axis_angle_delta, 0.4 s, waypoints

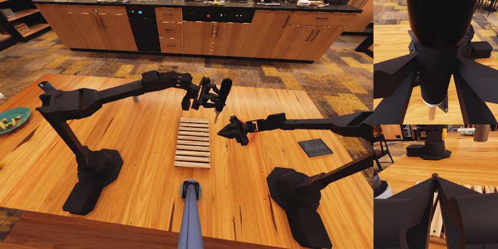R 235 -111 161, -27 95 -12, 96 27 0, 2. L 268 -87 332, -15 -94 -30, -99 16 0, 29. Camera -87 8 659, 58 6 -81, 11 -99 0

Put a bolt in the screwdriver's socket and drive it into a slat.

right position: 0.3 0.1 0.5; rotation: 0.14 -0.97 0.18 0.2; gripper: 0.0
left position: -2.5 -1.4 -0.4; rotation: 0.01 -0.10 -1.00 2.6; gripper: 2.5
